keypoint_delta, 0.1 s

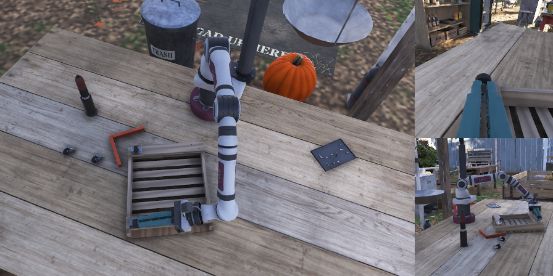R -124 895 298, -96 26 -7, -7 0 100, 6. Camera 986, 6 83 56, 100 -7 0

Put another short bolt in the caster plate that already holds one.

R499502501500501506501501494
